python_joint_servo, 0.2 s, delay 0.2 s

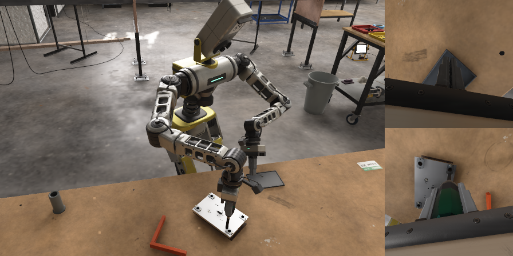R joints 82 48 -78 68 83 -92 -12, 547 -349 154, 3 1 -100, 53 -85 0, 35. L joints 54 20 -82 108 28 -68 -10, 429 -62 58, 48 -40 -78, -84 3 -54, 2. Torso joints 379. Base. Camera 944 -883 925, -62 55 -57, 65 76 2
right.servo_j([1.430, 0.832, -1.358, 1.186, 1.446, -1.606, -0.216])
right.gripper.move(0.035)
left.servo_j([0.941, 0.352, -1.433, 1.887, 0.490, -1.178, -0.176])
left.gripper.move(0.002)
torso.move(0.379)
base.move(0.000, 0.000, 0.000)

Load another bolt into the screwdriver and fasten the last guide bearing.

right.servo_j([1.423, 0.836, -1.359, 1.189, 1.447, -1.599, -0.216])
right.gripper.move(0.025)
left.servo_j([1.017, 0.352, -1.628, 1.928, 0.225, -1.033, -0.433])
left.gripper.move(0.000)
